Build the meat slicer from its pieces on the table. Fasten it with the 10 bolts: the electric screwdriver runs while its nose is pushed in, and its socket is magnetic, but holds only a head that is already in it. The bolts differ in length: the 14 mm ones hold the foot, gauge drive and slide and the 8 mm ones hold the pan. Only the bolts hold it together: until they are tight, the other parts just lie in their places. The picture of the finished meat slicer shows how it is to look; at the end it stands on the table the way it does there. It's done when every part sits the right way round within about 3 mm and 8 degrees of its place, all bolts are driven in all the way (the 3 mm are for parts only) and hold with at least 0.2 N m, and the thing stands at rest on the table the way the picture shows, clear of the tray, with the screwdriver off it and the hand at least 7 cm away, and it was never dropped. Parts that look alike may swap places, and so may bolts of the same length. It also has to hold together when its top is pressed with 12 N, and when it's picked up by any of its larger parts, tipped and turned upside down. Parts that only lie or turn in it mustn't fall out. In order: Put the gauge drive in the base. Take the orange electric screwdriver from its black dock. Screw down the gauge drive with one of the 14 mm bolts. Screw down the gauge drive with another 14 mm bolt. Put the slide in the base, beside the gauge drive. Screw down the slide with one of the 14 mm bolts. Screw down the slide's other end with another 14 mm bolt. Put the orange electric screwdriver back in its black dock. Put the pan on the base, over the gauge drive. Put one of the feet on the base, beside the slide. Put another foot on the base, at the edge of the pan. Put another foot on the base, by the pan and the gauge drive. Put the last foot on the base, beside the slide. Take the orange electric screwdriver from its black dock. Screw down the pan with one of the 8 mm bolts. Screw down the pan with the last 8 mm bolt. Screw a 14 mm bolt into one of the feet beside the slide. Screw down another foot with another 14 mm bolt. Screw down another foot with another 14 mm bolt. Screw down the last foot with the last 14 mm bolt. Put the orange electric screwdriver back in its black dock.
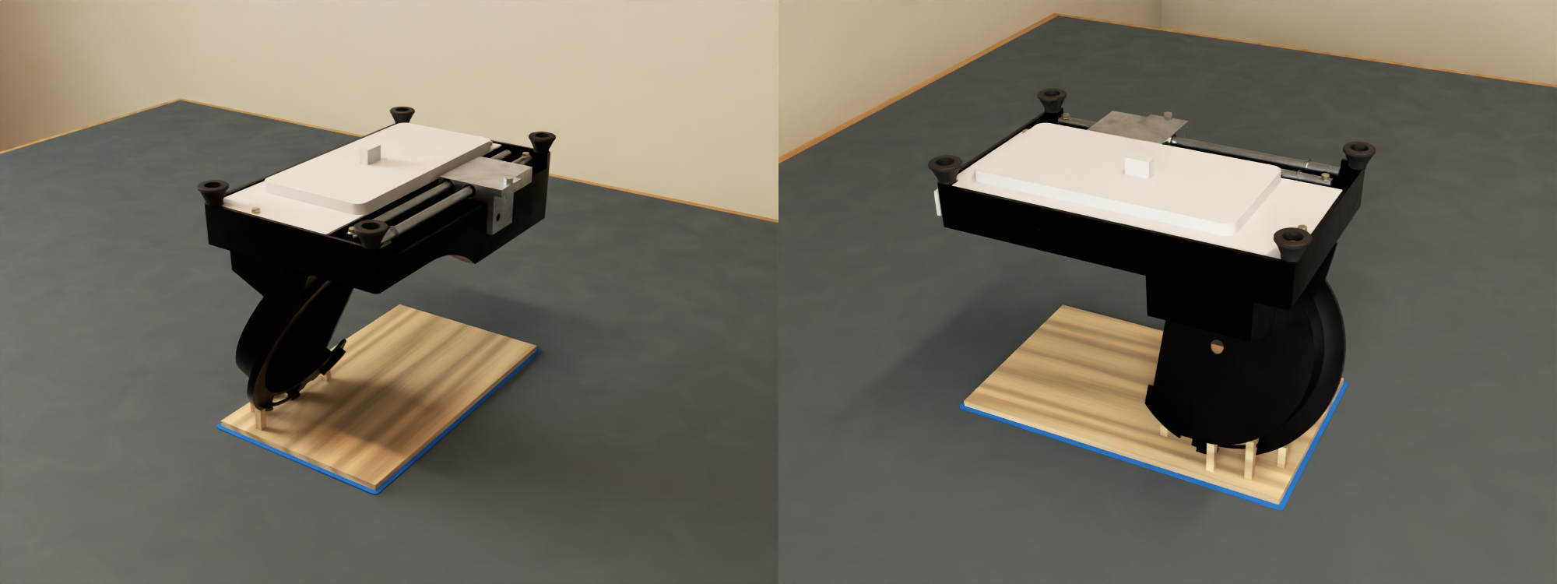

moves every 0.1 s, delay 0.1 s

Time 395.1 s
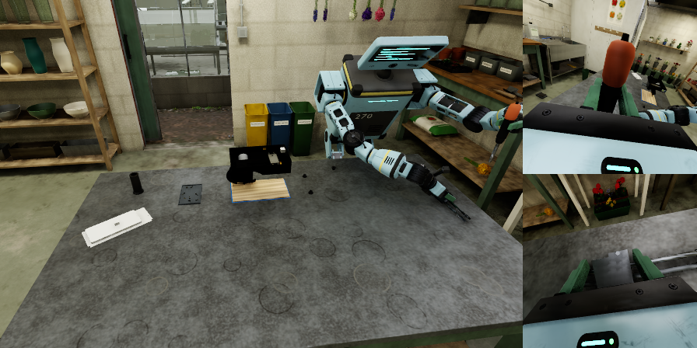C532 R703701524581557516519501402078e605660570 L704605493410500456456500590029e751639586

R500500500500500500460
R500500501500500500490
R500500501500500500490
R500500501499500500490
hold
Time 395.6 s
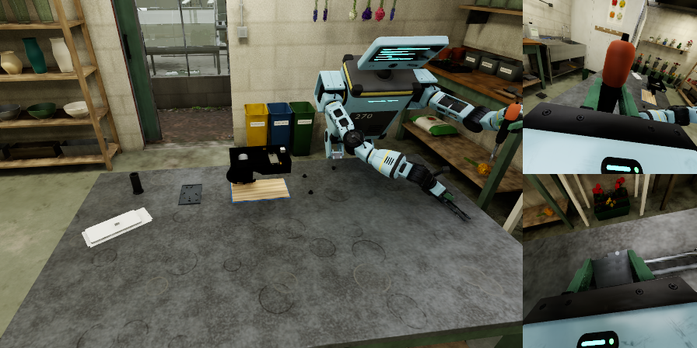C532 R703701524581557516519501402062e605660570 L704605492410500456456500590029e751639586

hold
hold
hold
hold
hold
hold
hold
hold
hold
hold
hold
hold
hold
hold
hold
hold
hold
hold
R500500500
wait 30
R500499500 L501499501
R500497500 L505499504
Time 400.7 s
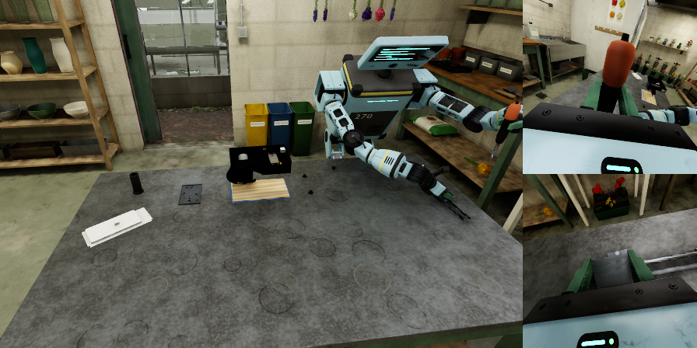C532 R703701524581557516519500402062e605660570 L704605493410500456456500590029e752639586

R500492500 L511499508
R501482500 L521498514
R501473500 L529497519
R500464501 L536495524
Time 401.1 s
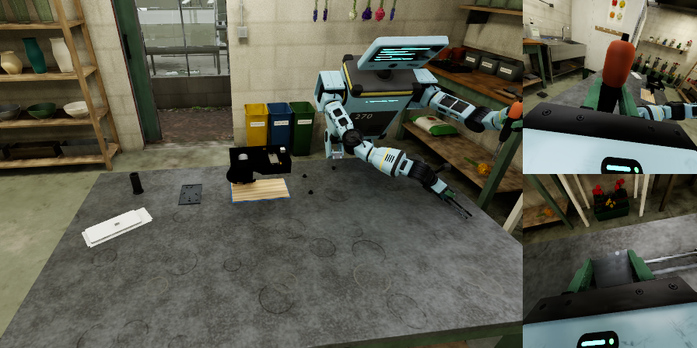C532 R703696524581557516519500402062e604659569 L711605497410500455455500590029e755640589

R499456501 L540494527
R499450502 L541494527
R499447501 L540495525
R500448501 L536496522
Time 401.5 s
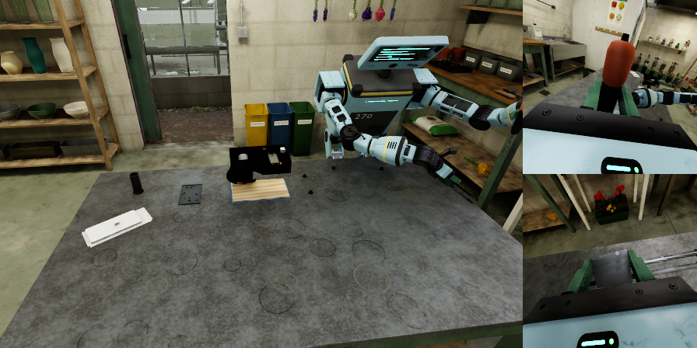C532 R703676524581557515519500402062e599652565 L729602508411500455455500589029e766641597

R500449500 L530496519
R500449500 L521496514
R501450500 L512497509
R501455500 L505499504
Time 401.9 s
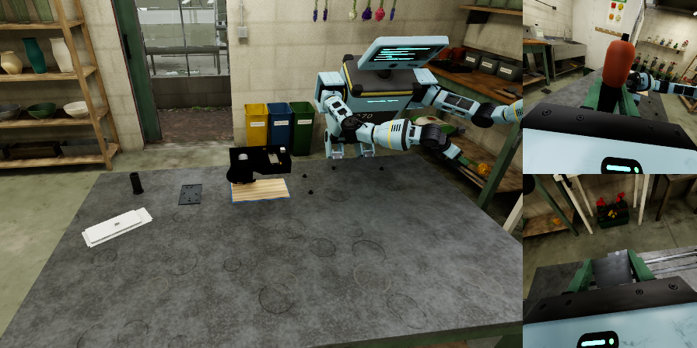C532 R703654524581557516519500402062e599640562 L740601515410500456456500590029e772640603

R499462500
R499472499
R499482499
R500492500 L500499500
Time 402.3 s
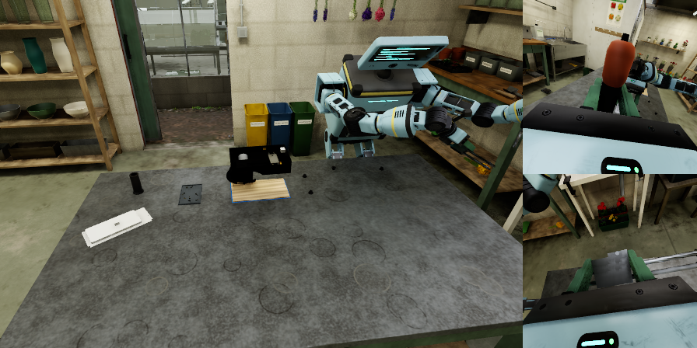C532 R703639524581557516519500402062e600630562 L741601516410500456456500590029e772640604

hold
hold
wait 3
B500499500
B500496500
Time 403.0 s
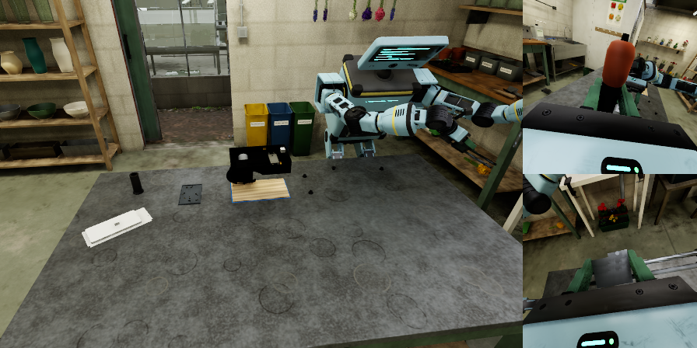C532 R703638524581557516519500402062e601629562 L741601516410500456456500590029e772640604

B500493500
B500490500
B501488500
B501485500
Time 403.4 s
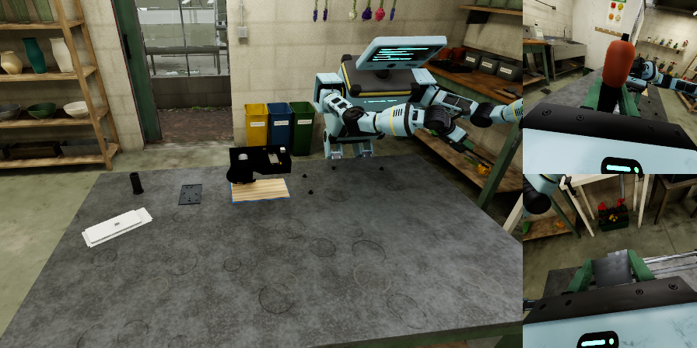C532 R700638523581557516519500402062e598629561 L739601515410500456456500590029e769640604

B500483500
B500480500
B501477500
B501476500
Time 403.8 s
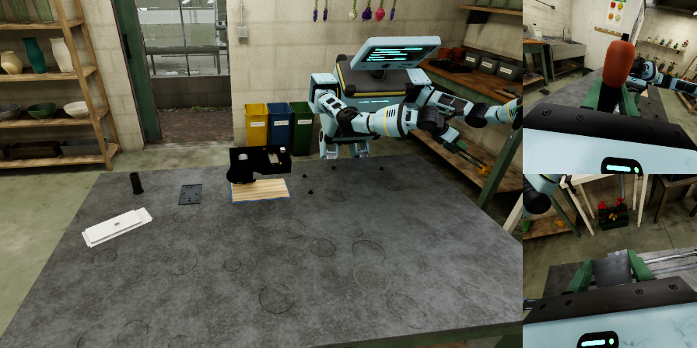C532 R693638522581557516519500402062e591629560 L731601514410500456456500590029e762640603

B501474500
B501472500
B501469500
B501467500
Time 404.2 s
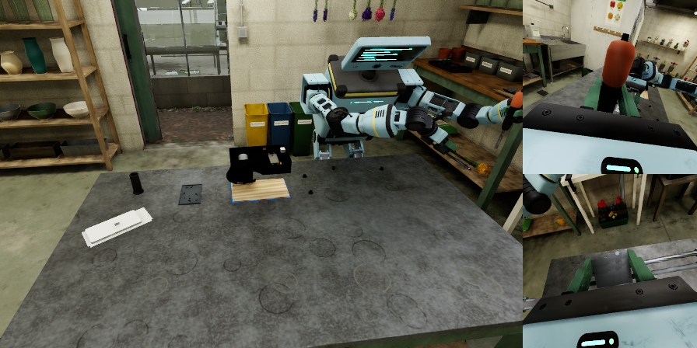C532 R681638521581557516519500402062e579629559 L720601513410500456456500590029e751640601

B501466500
B501466500
R500499500 B501465500
B501463500
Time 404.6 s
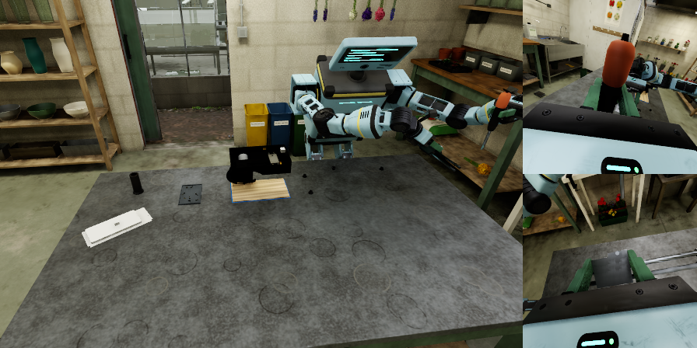C532 R666638518581557516519500402062e564629556 L705601510410500456456500590029e736640599

B501462500
B501462499
B501461499
B501461500
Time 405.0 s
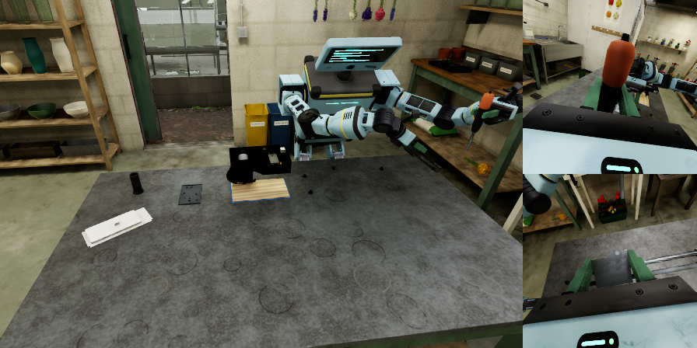C532 R649638516581557516519500402062e548629554 L688601508410500456456500590029e719640596

B501461501
B501461500
B502461500
B502462500
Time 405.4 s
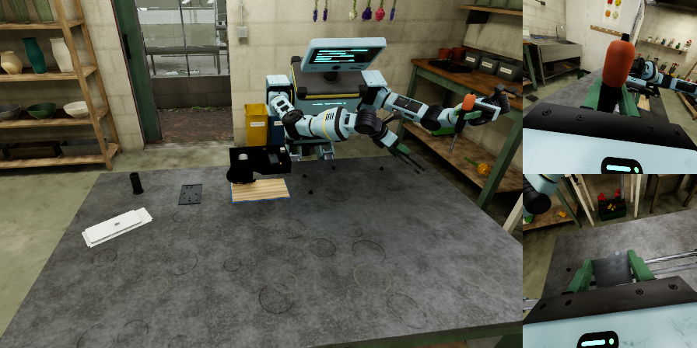C532 R632638514581557516519500402062e530629552 L671601506410500456456500590029e702640594

B501463500
B501464500
B501465500
B501467500
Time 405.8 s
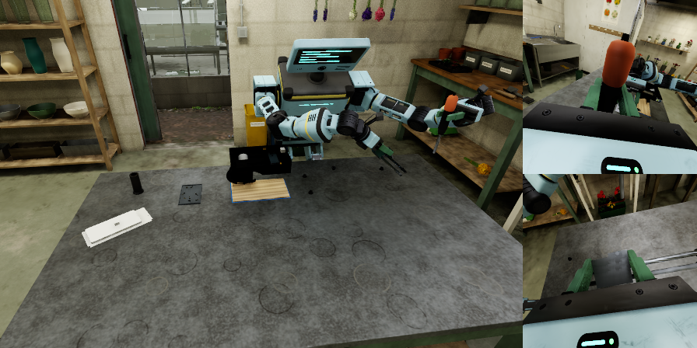C532 R616638511581557516519500402062e514629549 L654601503410500456456500590029e685640592

B501469499
B501470500
B501471500
B501474500
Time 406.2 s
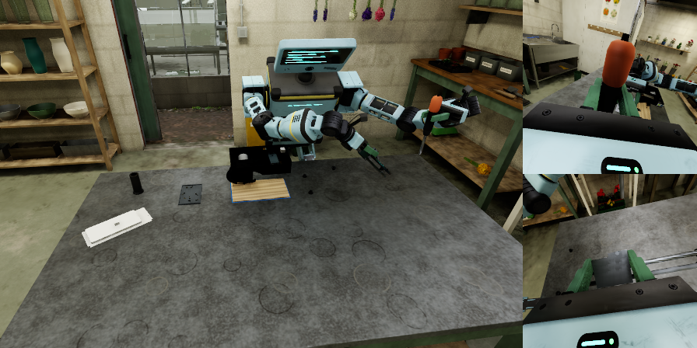C532 R602638509581557515519500402062e500629547 L640601501410500456456500590029e671640590

B500476500
B500478500
B501480500
B501482500
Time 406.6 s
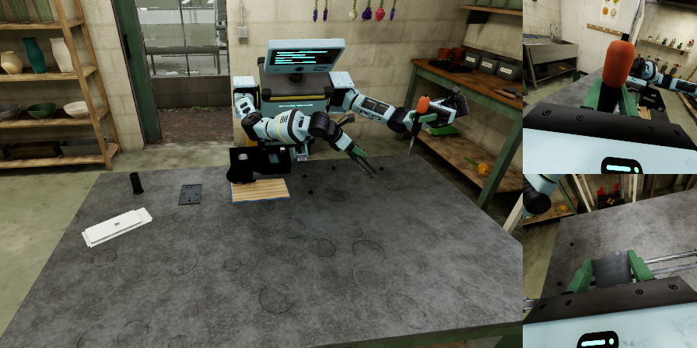C532 R591638508581557515519500402062e489629546 L629601500410500456456500590029e660640588

B500485500
B500488500
B500491500
B500494500
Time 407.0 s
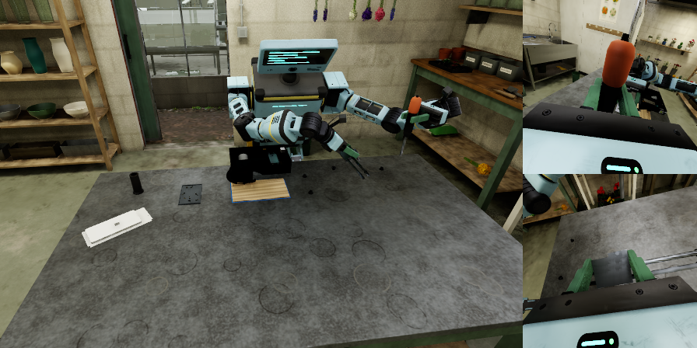C532 R584638507581557515519500402062e482629545 L622601499410500456456500590029e653640587

B501496500
hold
hold
hold
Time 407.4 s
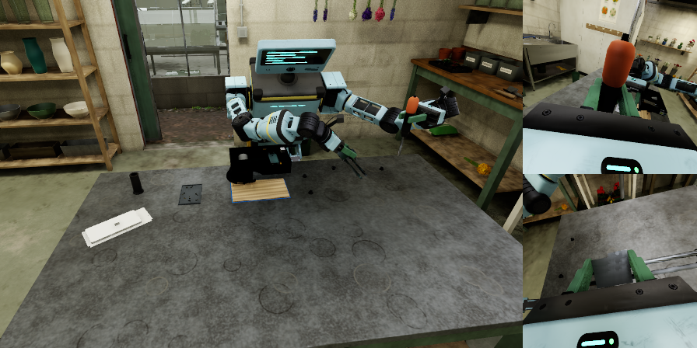C532 R582638506581557515519500402062e480629545 L620601498410500456456500590029e652640587

hold
hold
hold
hold
hold
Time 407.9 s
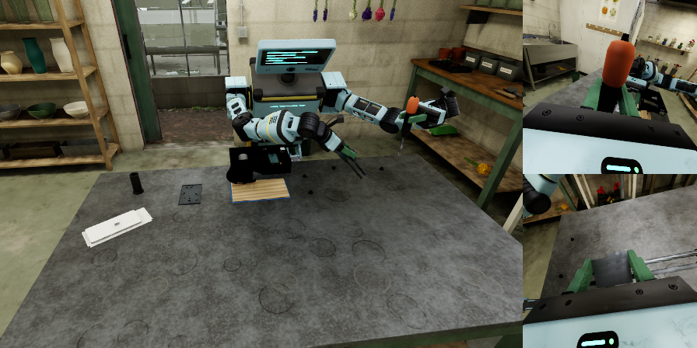C532 R582638506581557515519500402062e480629545 L621601498410500456456500590029e652640587

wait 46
R499499501
R494500501501503502500
R488502502503506505500
R478502505505511508500
R467504507507517512500
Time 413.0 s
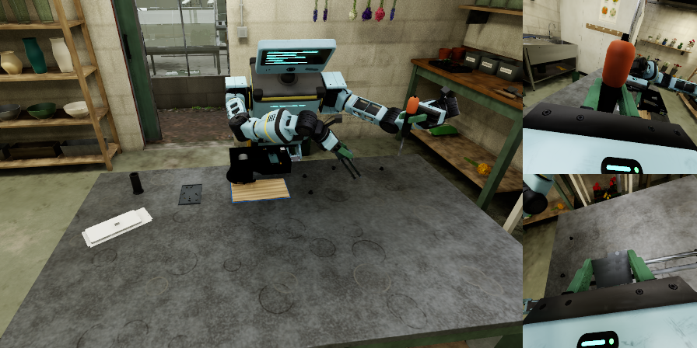C532 R578639507579561512512504401062e477629544 L621601498410500456456500590029e652640587

R457506508509522515500
R452506508509526516500
R451506509508528515500
R452506510508529514500
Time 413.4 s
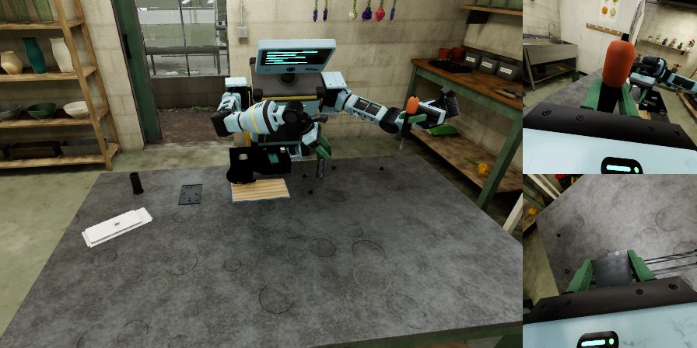C532 R559642510565576494474515405062e458624543 L621601498410500456456500590029e652640587

R451507510507530513500
R450506511505531512500
R449505512503531511500
R449504512501532510500
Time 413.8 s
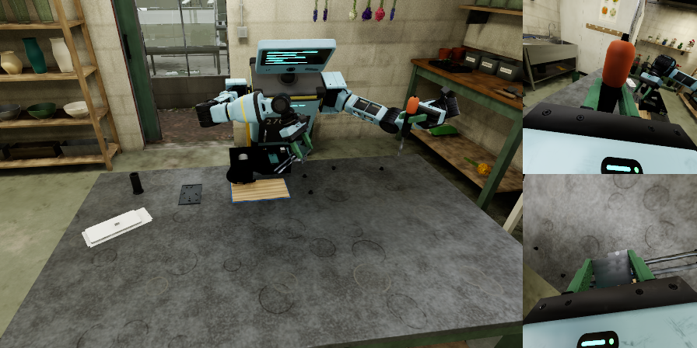C532 R538645515543587476431515429062e443616546 L621601498410500456456500590029e652640587

R449504511500532509500
R452505509499531508500e480486510
R459507508498527506500
R468509507497522505500
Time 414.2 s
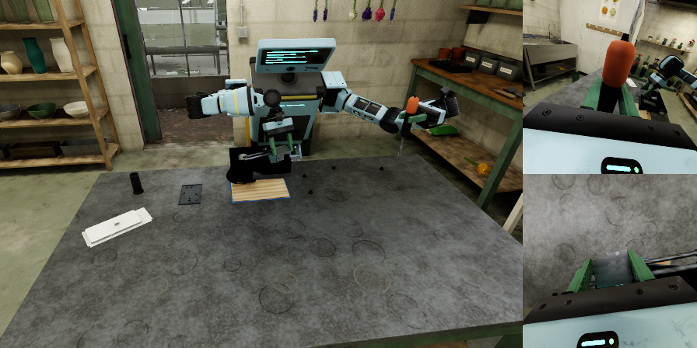C532 R516647520518590461405505468062e432610551 L621601498410500456456500590029e652640587

R480512504498514504500
R489511502499507502500
R495509501500503501500
R498506501
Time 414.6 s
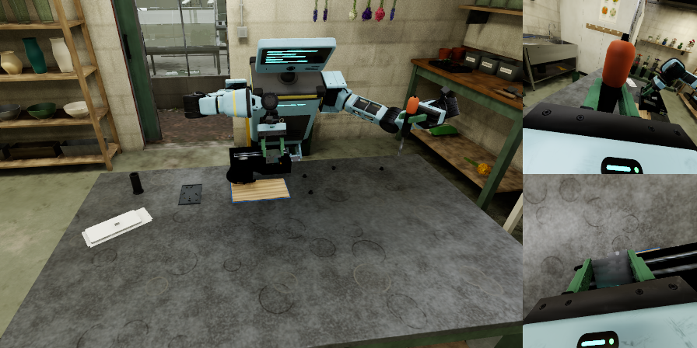C532 R509653522507590457401501486062e428610553 L621601498410500456456500590029e652640587

hold
hold
R500499500
hold
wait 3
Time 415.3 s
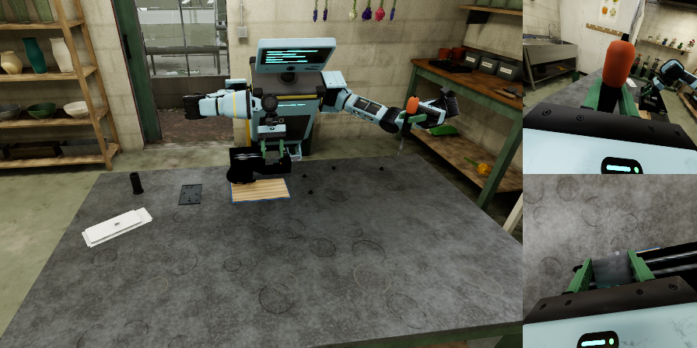C532 R508654522506590457401500487062e428610552 L621601498410500456456500590029e652640587

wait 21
R500501500
R500505500
R500508500
R499510500
R499510500
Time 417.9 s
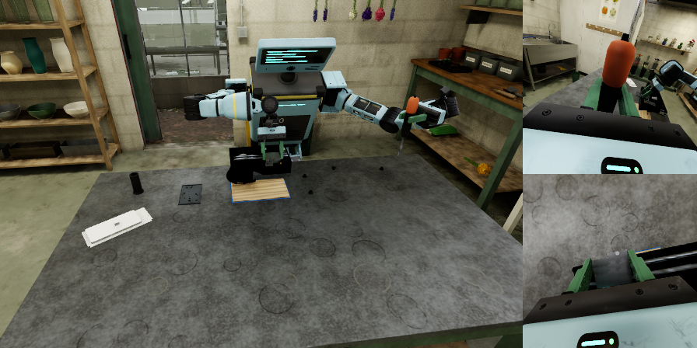C532 R508656522506590457401500487062e428612552 L621601498410500456456500590029e652640587

R500508501
R500505501e499500500
R500504500
R500503500
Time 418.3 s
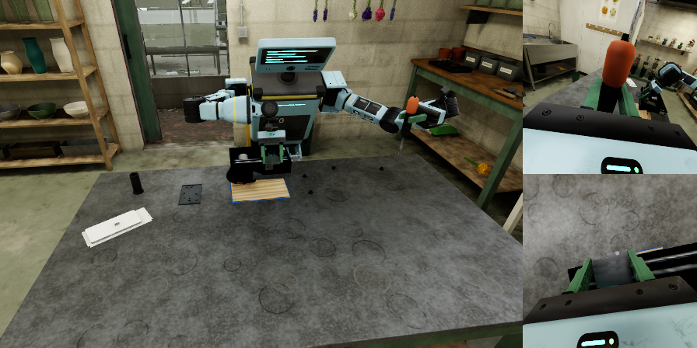C532 R508660522506590457401500487062e428613552 L621601498410500456456500590029e652639587

R500503501
hold
hold
hold
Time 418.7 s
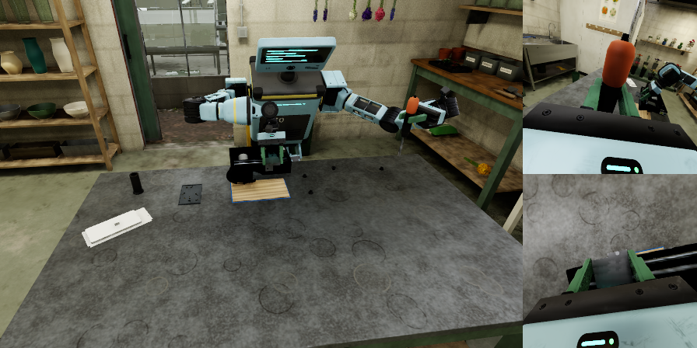C532 R508661522506590457401501487062e428614552 L621601498410500456456500590029e652639587

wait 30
R500499500
R500500500500500500514
R500498500500500500508
R500496501
R500493503
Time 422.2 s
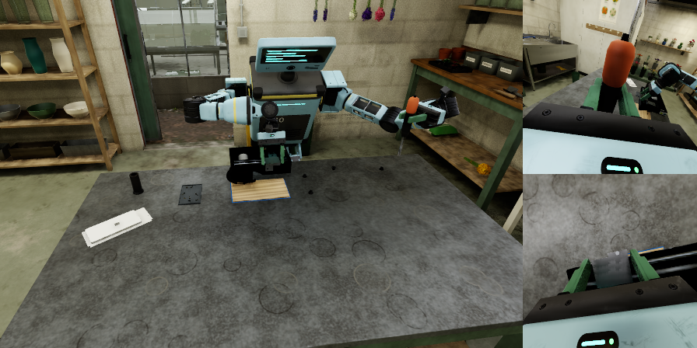C532 R508660522506590457401501487070e428614552 L621601498410500456456500590029e652639587

R499490505
R499485505
R498480504
R499475503
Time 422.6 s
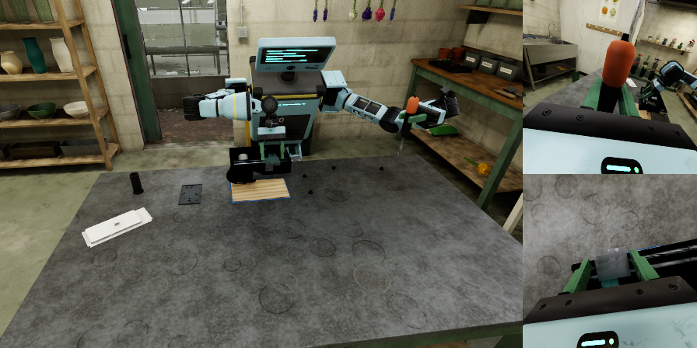C532 R508655523506590457401501487070e428612552 L621601498410500456456500590029e652639587

R499471501
R500475500
R500482500
R500490500
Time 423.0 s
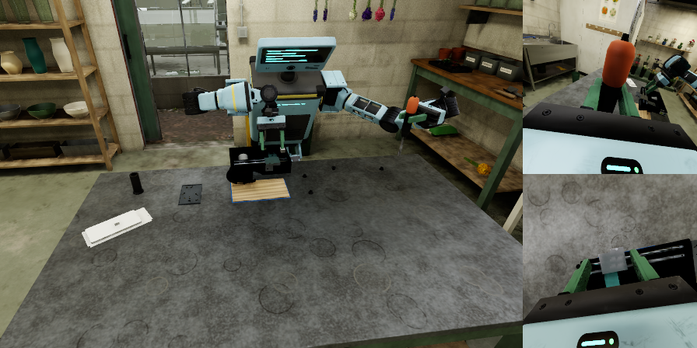C532 R508644524506590457401501487070e428606554 L621601499410500456456500590029e652639587

hold
hold
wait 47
B498497500
B494491500
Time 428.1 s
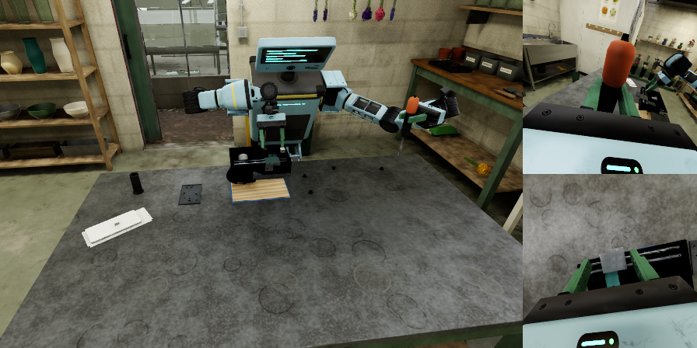C532 R508643524506590457401501487070e428605554 L621601498410500456456500590029e652639587

B490485500
B487479500
B484474500
B482471500
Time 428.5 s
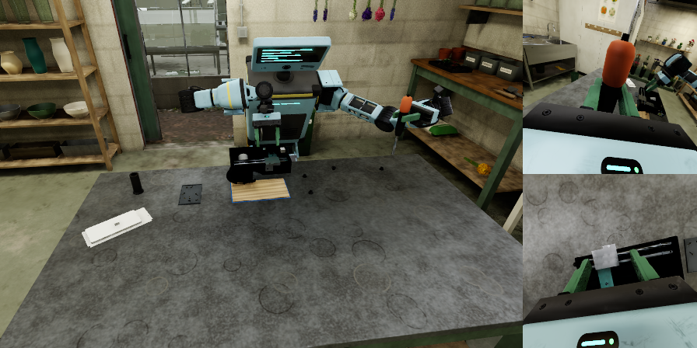C532 R502643527506590457401500487070e422605557 L614601502410500456456500590029e645639590

B480468500
B479466500
B478465500
B478466500
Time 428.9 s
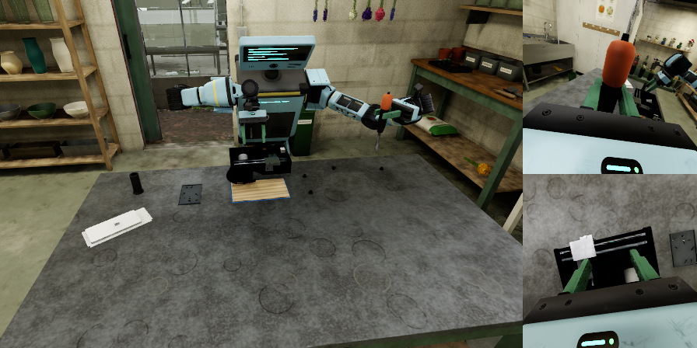C532 R487643534506590457401500487070e407605564 L600601509410500456456500590029e630639598

B479467500
B480469500
B482472500
B484476500
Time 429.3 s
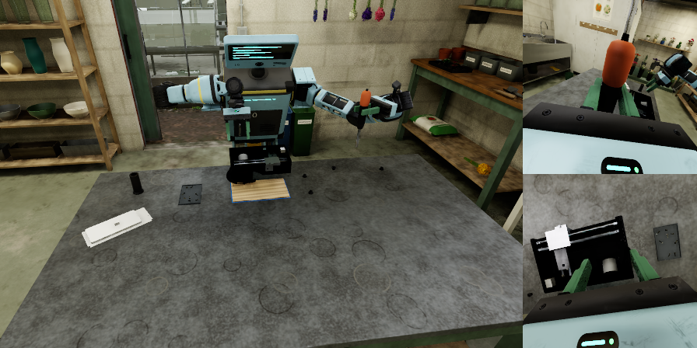C532 R471643542506590457401501487070e391605572 L584601517410500456456500590029e615639605

B488481500
B491486500
B495492500
hold
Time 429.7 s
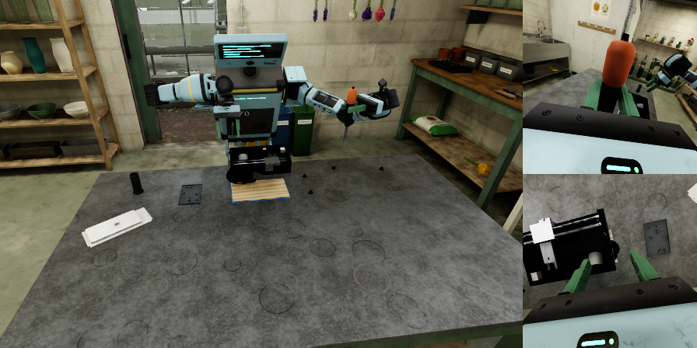C532 R461643547507590457401501487070e382605576 L574601522410500456456500590029e605639610

hold
hold
hold
hold
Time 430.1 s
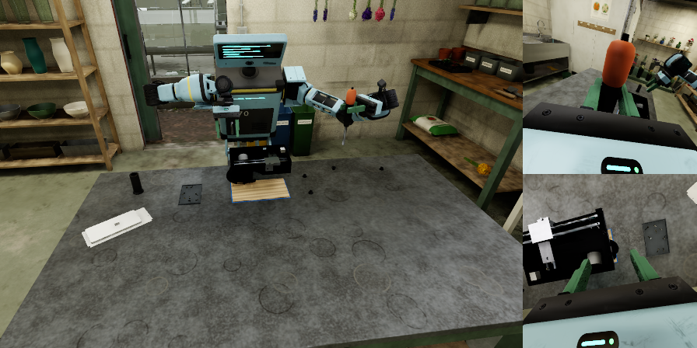C532 R461643547506590457401501487070e381605577 L574601521410500456456500590029e605639610

hold
hold
hold
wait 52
R500500500500500500494
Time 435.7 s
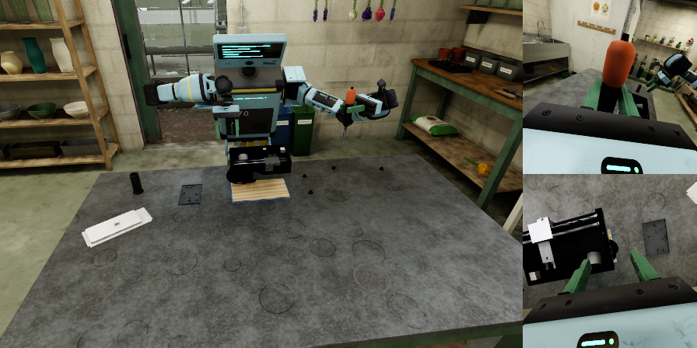C532 R461643547506590457401501487070e381605577 L574601522410500456456500590029e605639610

R496500499 L496499501
R491500496501500500460 L490500501500501500500
R482500492503499501460 L480501502500502500500
R472500486504498501460 L469502504500504500500
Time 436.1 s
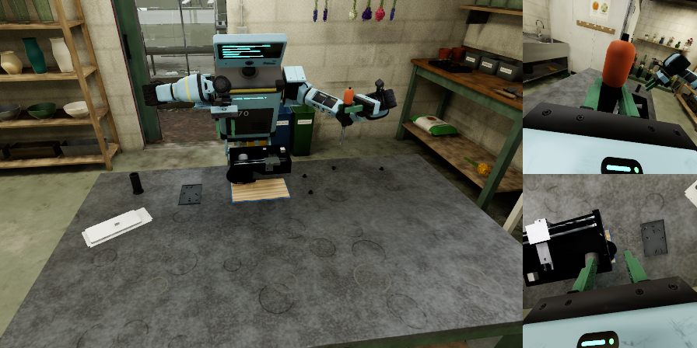C532 R458643546506590458401500486042e380606577 L571601522410500457457500590029e604640610

R464501481505498501474 L459503505500505500500
R459501479506498502500 L452503505500505500500
R457501478506498502500 L451504505500505500500
R456501478506498502500e480504513 L451505505500506500500
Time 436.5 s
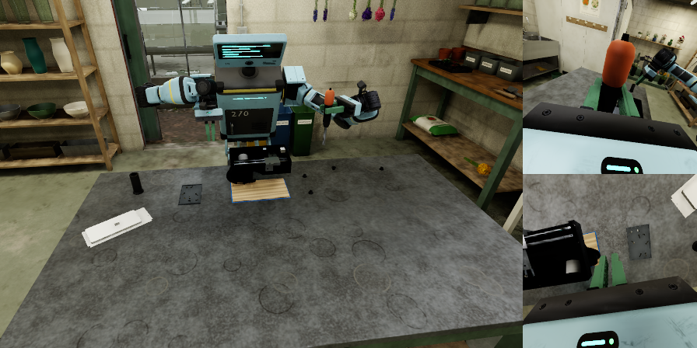C532 R442643538505594466401499483008e370609582 L552603524407500463463500593029e602644609

R460507480506498502500 L451505505500506500500e488509491
R468516483506498502500e490507507 L451504507500505500500
R476529489507498502500 L449506506500505500500
R485532493505498501500 L449498506499506501500
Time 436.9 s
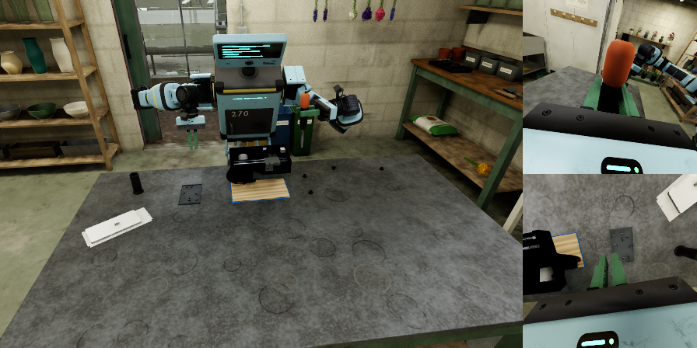C532 R425648529504597476402499480008e363613587 L530605527404500471471500596029e597649606

R489544498506498502500 L449504505500506500500
R491546498506498502500 L449503506500506500500
R492547498506498501500 L450503506500505500500
R493547498506498501500 L450504505500505500500
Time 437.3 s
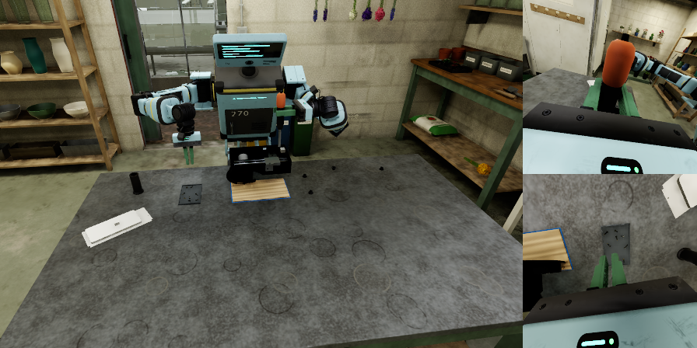C532 R420670528502599486403499476008e362622587 L504607530402500481481500598029e586651597

R493546497506498501500e504514497 L451504505500505500500
R493546497506498501500 L451504505500506500500
R493544497505498501500 L450505506500506500500
R493540498504498501500 L450506506500505500500
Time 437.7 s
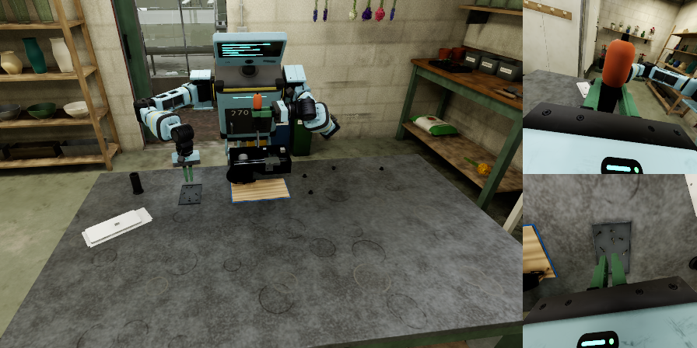C532 R417688527501600495404500473008e363627586 L485609532401500489489500599029e577650593

R494529499503499501500 L451503506500505500500
R496518499502499500500 L450502505500505500500
R499509499501499500500 L450502505500505500500
R500503500 L451503505500505500500
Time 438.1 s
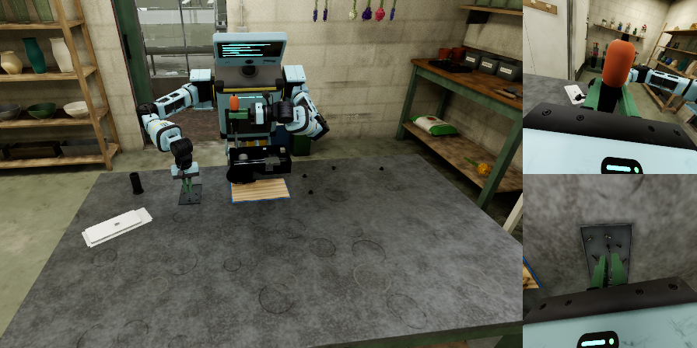C532 R415699526500600499404500471008e365633585 L462611534400500497497500600029e562650587

L454503505500505500500
L460503505500504500500
L469503505500503500500
L480501503500502500500
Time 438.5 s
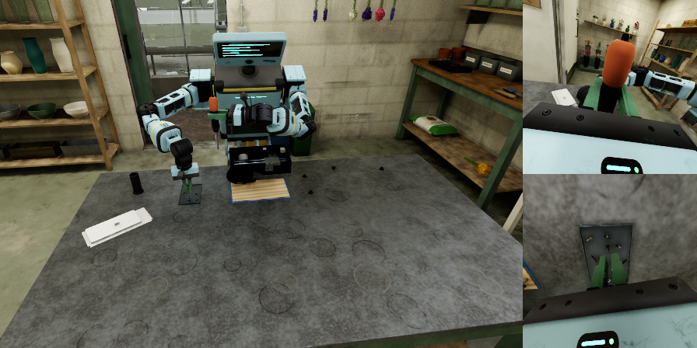C532 R415700526500600500404500471008e366633584 L443613537400500504504500600029e547648584

L490500501
hold
L500499500
hold
hold
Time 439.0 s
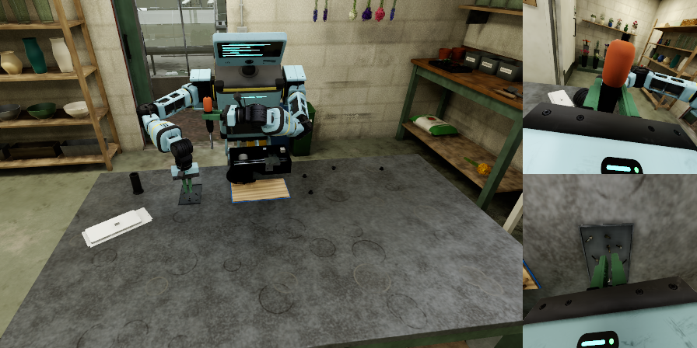C532 R415700526500600499404500471008e366633584 L439613537400500505505500600029e542647583

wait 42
R500503500500500500503
R500509499500500500503
R500513499500500500497
R500512499
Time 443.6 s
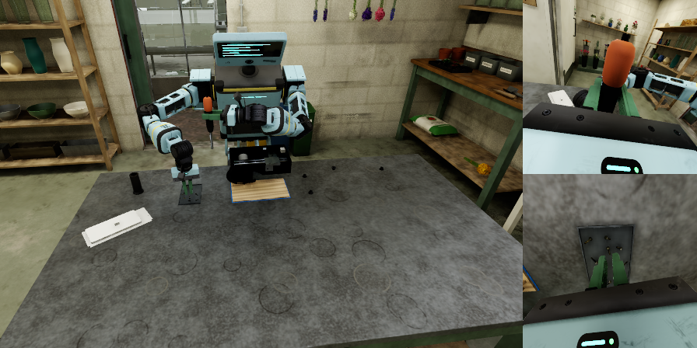C532 R415702526500600500404500471010e366634584 L439613537400500505505500600029e542647583

R500510499
R500508500
R500505500
R500502500
